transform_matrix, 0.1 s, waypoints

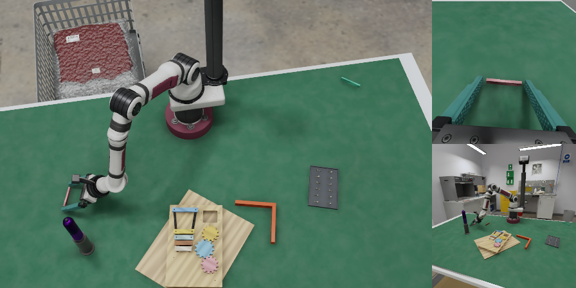R 243 -430 19, -21 -74 -64, -96 27 0, 80. Camera 978 -49 1504, -50 7 -87, 16 99 -1
matrix: -0.168 -0.964 -0.206 0.243 -0.616 0.266 -0.742 -0.430 0.770 0.002 -0.638 0.019; gripper: 0.080

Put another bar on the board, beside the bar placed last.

matrix: -0.169 -0.964 -0.205 0.243 -0.617 0.265 -0.741 -0.430 0.769 0.001 -0.639 0.017; gripper: 0.067
